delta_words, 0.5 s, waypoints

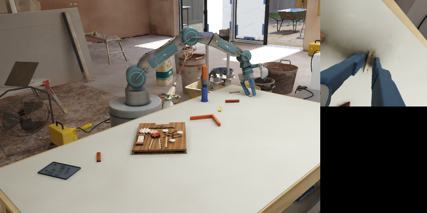R 565 698 2120, 24 96 -16, 80 -29 -53, 24. Base. Camera 713, -2 34 94, 100 5 0

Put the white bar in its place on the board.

R left 2 down 7 close 5 B500500500
